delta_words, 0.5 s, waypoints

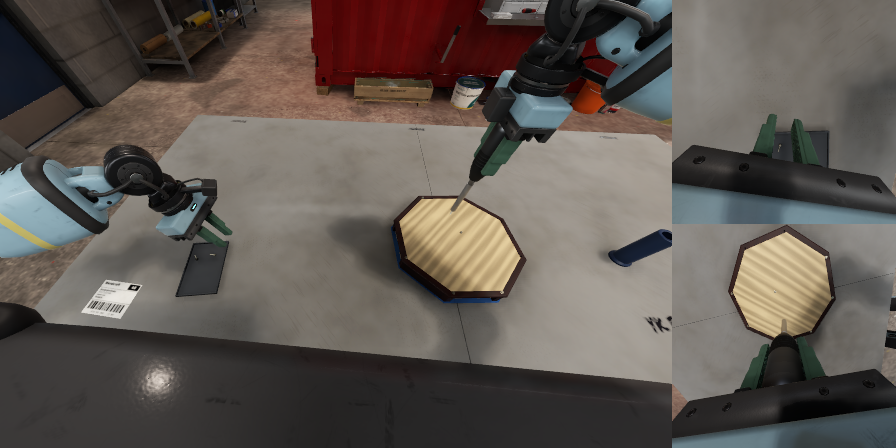R 268 256 326, 0 100 0, -8 0 -100, 36. L -266 443 284, 33 95 -2, -15 3 -99, 22. Base. Head 5 54. Camera 540, 0 81 59, 100 0 0

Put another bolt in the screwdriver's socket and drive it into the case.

R right 114 down 19 away 23 tipaway 0 close 36 L left 68 down 28 away 3 tipaway 1 cw 2 tipleft 18 close 3 B500500500
